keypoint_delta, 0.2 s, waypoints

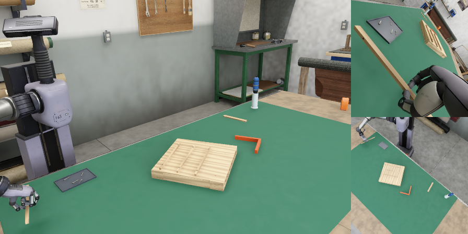R -519 596 738, 0 100 0, 85 0 53, 0, tips 16 31 90, 15 49 91, 5 38 53, -9 36 47. Base. Camera 654, -2 37 93, 100 4 0

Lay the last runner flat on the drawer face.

R504468507493500499504501499t501505498i501495498m500500500r500499500 B500500500
